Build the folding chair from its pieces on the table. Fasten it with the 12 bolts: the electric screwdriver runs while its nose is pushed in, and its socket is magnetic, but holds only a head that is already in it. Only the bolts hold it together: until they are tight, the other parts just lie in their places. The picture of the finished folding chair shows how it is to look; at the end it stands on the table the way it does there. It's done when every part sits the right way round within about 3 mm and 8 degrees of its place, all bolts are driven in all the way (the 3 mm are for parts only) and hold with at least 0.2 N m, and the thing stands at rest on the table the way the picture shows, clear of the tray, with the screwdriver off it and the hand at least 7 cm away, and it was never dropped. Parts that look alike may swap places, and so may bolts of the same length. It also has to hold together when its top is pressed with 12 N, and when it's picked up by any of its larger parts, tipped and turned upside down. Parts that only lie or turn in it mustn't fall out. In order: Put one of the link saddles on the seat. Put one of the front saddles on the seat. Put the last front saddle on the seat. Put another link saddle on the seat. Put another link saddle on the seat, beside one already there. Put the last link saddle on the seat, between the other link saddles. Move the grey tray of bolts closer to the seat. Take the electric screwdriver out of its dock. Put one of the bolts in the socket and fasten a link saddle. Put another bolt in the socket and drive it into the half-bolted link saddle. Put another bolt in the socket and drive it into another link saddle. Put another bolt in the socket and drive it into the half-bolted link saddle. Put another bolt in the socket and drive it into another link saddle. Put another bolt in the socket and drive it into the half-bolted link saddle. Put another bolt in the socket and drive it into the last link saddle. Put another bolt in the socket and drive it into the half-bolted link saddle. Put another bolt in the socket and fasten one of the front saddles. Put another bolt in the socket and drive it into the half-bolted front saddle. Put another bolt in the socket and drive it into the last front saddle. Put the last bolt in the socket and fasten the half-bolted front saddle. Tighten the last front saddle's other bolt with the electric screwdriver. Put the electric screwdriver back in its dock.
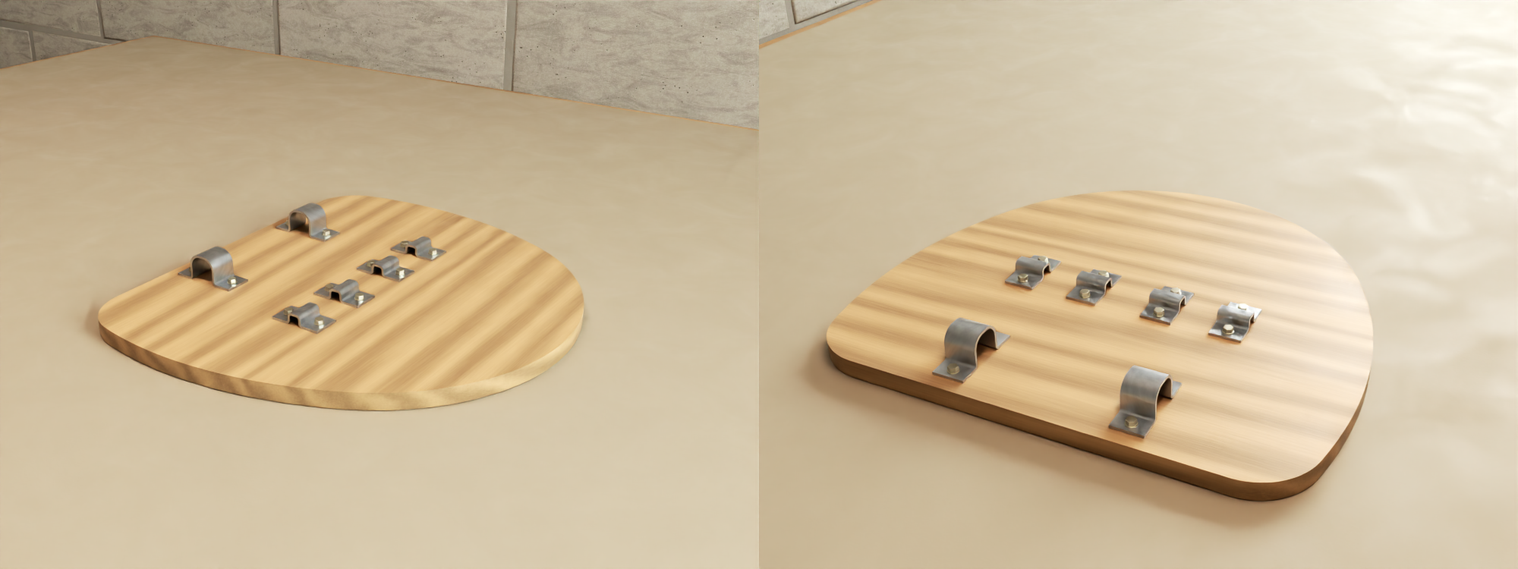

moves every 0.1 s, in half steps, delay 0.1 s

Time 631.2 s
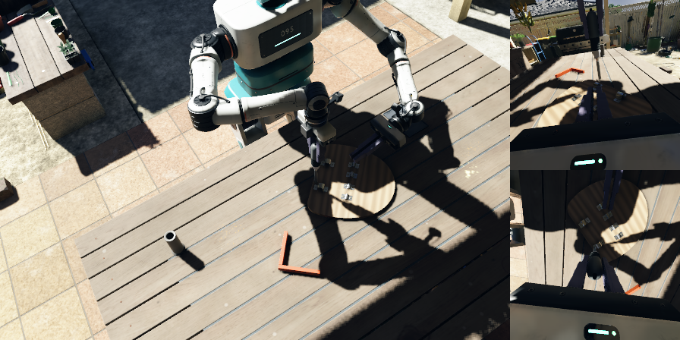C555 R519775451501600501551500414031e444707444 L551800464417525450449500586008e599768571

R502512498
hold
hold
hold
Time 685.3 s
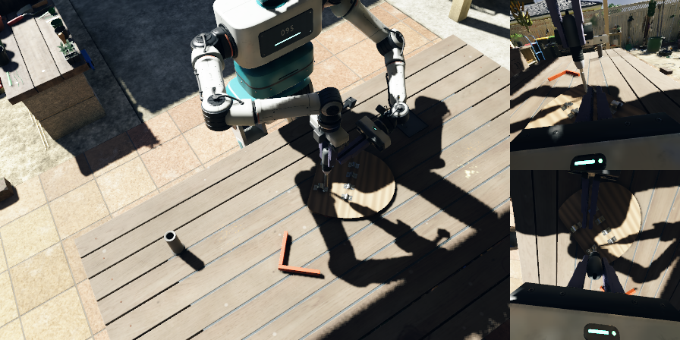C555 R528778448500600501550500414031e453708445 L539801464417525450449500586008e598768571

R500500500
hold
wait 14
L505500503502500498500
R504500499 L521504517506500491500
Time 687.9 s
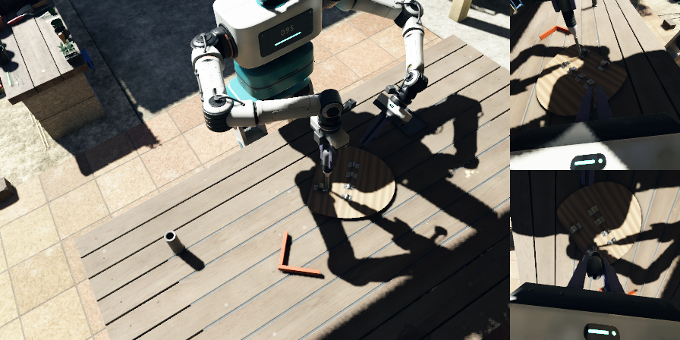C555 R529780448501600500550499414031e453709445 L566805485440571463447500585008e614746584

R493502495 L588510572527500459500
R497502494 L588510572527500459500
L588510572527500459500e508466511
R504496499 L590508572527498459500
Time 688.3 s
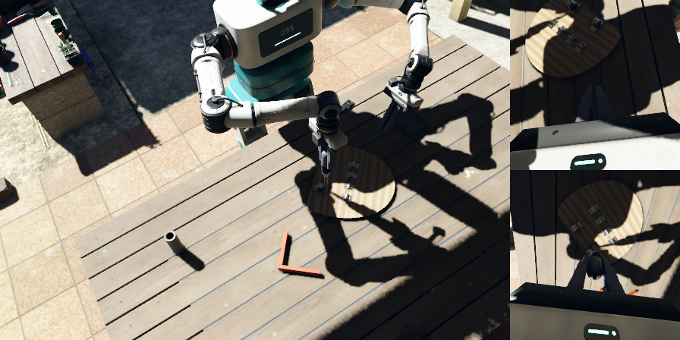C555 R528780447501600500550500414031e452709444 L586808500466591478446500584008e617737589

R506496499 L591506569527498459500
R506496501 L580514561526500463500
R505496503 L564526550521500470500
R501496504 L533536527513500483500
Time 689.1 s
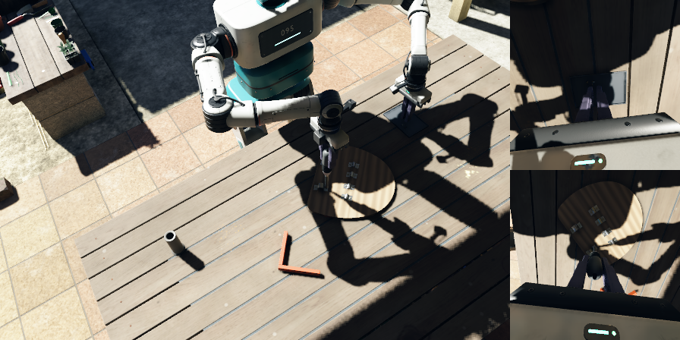C555 R529780448500600500550500414031e453709445 L610816518502600502445500584008e617734590

R497498496
R499500494
hold
R502498500
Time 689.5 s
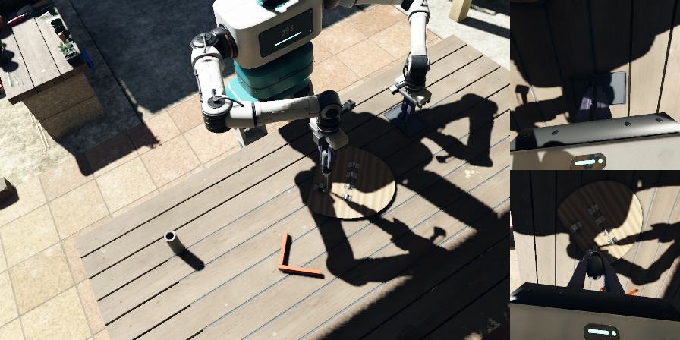C555 R528780447500600500550500414031e453709445 L610816518502600502445500584008e617734590

hold
R504496501
R503498504
hold
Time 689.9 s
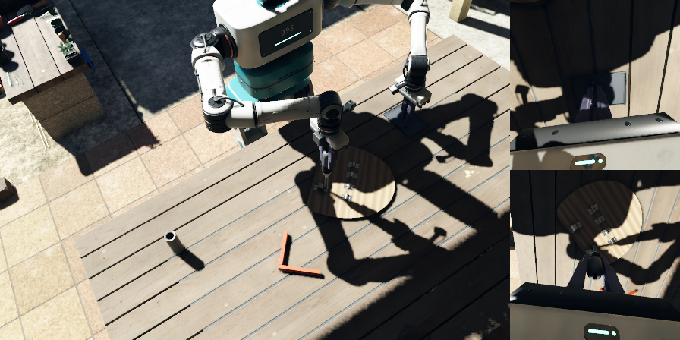C555 R528780447500600500550500414031e453709445 L609816518502600502445500584008e617734590

R498498502
hold
R498498500
hold
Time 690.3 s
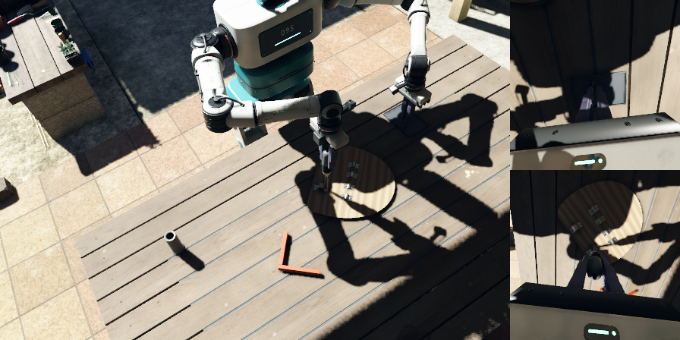C555 R528780448500600500550500414031e453709445 L609816518502600502445500584008e617734590

R500498498
hold
R500498498
R500500498
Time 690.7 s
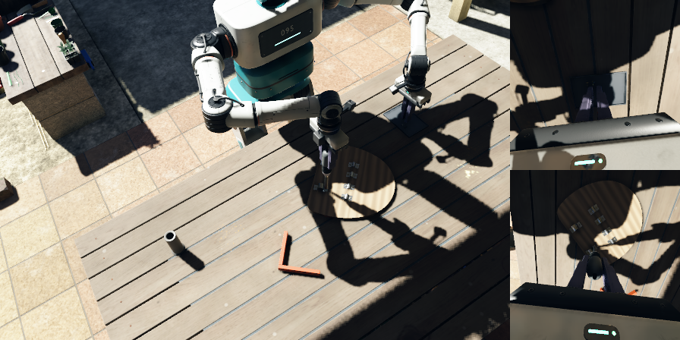C555 R528780447500600500550500414031e453709445 L609816518502600502445500584008e617734590

hold
hold
hold
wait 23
R498498502 L500508500500502500500
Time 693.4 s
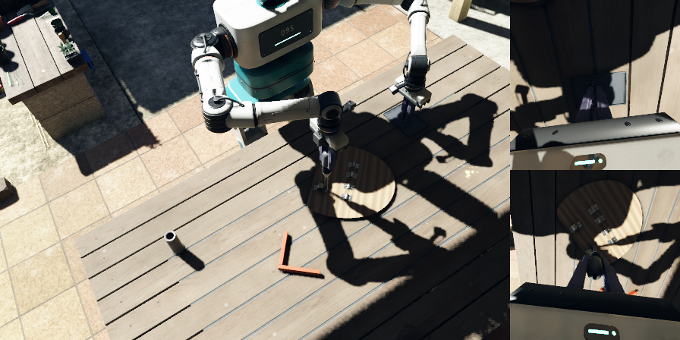C555 R528780447500600500550500414031e453709445 L609816518502600502445500584008e617734590

R497500505 L500518498500506500500
R499502504 L499524496500508500500
L501520494
R500502498 L501516496
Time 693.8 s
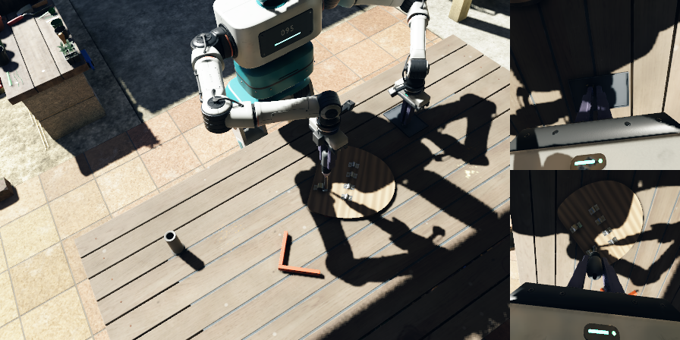C555 R528781448501600500550500414031e453710444 L609820517502600502449499586008e617735589

L500512500
R499500496 L500510502
R501500496 L500510502500500500503
R503500495 L500508502500500500503
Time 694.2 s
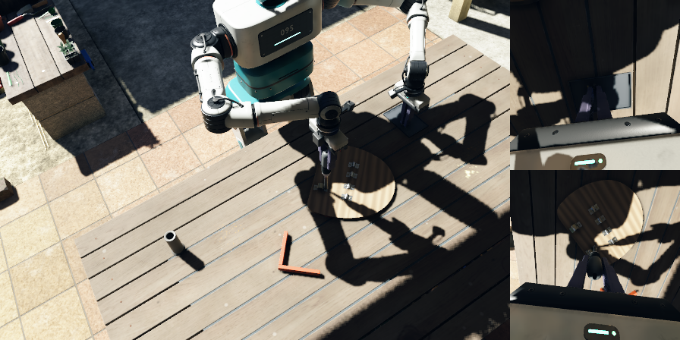C555 R528781447501600500550500414031e453710444 L610821517503600501449500586008e617736588

R506500499 L500508502502500500503
R504500501 L500508502502500500503
R503500504 L500508502502500500492
R501500504
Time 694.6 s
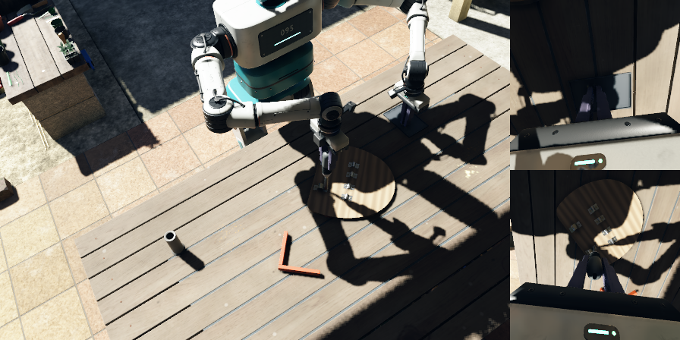C555 R528781447500600500550500414031e454710445 L610821517503600501449501586008e617736588

R498500502
R498502500
R498502498
R499500496
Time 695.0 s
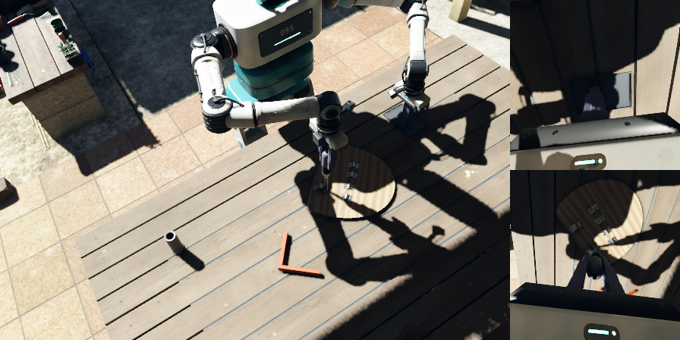C555 R528781447501600500550499414031e453710445 L610821517503600501449501586000e617736588

R499500494
hold
R502500498
R502500500
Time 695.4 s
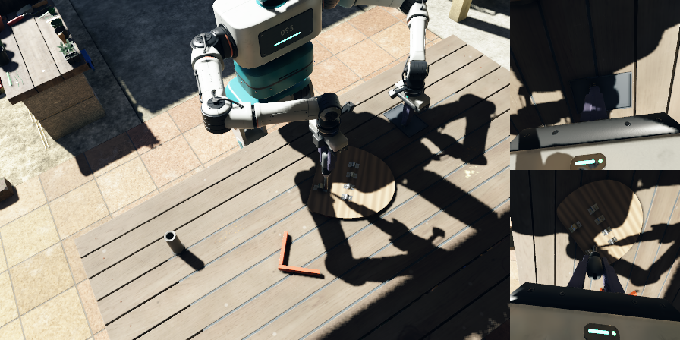C555 R528781447501600501550501414031e453710444 L610821517503600501449501586000e617736588

hold
hold
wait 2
L496510503502500502514
L496510503502500502511
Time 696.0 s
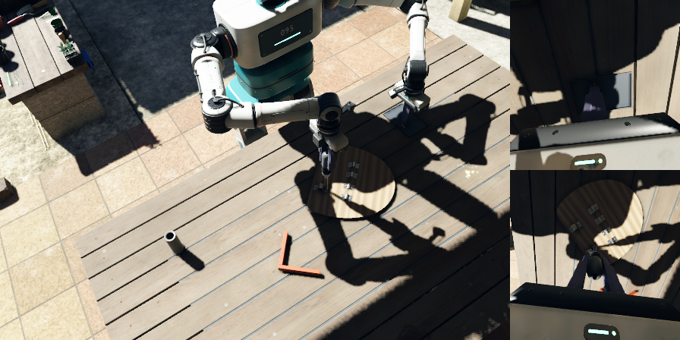C555 R528781447501600501550500414031e453710445 L610821517503600501449501586000e617736588

hold
hold
hold
hold
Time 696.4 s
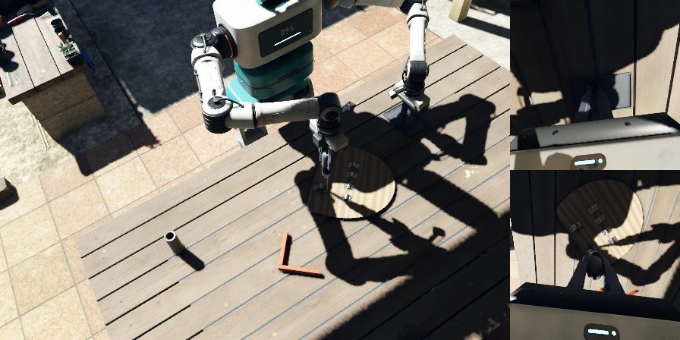C555 R528781447501600501550500414031e453710445 L610822517503600502449500586011e617736588

L501502504
L503486506
L507472507
L507466503
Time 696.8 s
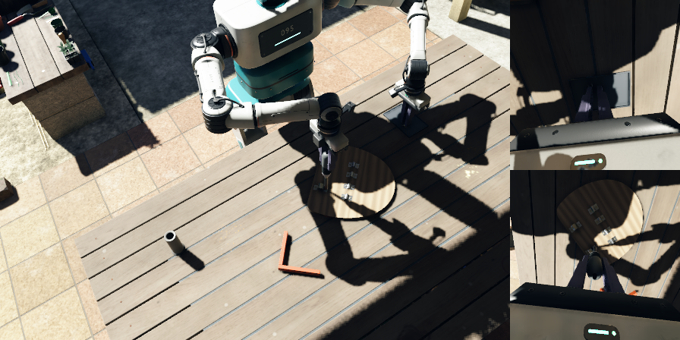C555 R528781447500600501550501414031e453710445 L610820517503600502449500586011e617736588

L505472503
L500486502500500500500
L500496500
hold
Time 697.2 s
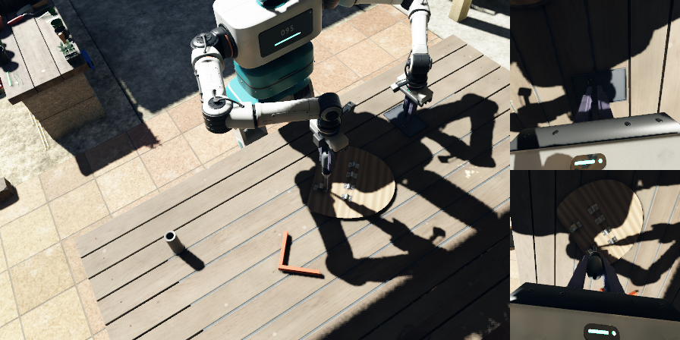C555 R528781447500600501550501414031e453710445 L611815518503600502449500586011e617734590

hold
hold
hold
hold
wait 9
